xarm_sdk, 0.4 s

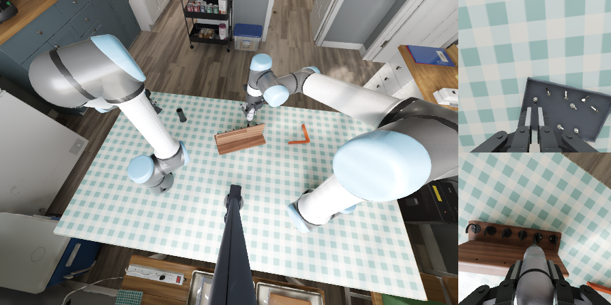R 452 -27 194, 1 1 -100, 52 -85 0, 35. L 507 613 53, 5 -2 -100, 10 100 -2, 6. Camera -100 9 842, 42 6 -91, 15 -99 0
right.set_servo_cartesian([451.7, -27.5, 193.6, 180.0, -0.9, 31.6])
right.set_gripper_position(351)
left.set_servo_cartesian([506.9, 613.3, 52.5, -178.9, 3.0, 174.4])
left.set_gripper_position(63)

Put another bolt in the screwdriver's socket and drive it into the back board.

right.set_servo_cartesian([451.8, -27.5, 194.6, 180.0, -0.9, 31.6])
right.set_gripper_position(262)
left.set_servo_cartesian([508.1, 615.4, 44.8, -180.0, 2.9, 173.7])
left.set_gripper_position(81)
